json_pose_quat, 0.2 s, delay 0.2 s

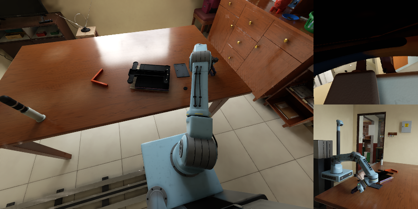R 546 -389 14, -71 -41 -57, 50 -87 0, 26. Base. Camera 7 168 624, 52 -13 -84, -24 -97 0
{"arm": {"position": [0.546, -0.389, 0.014], "rotation": [0.118, 0.857, 0.228, -0.447], "gripper": 0.026}, "base": [0.000, 0.000, 0.000]}

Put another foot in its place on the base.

{"arm": {"position": [0.546, -0.389, 0.017], "gripper": 0.000}}
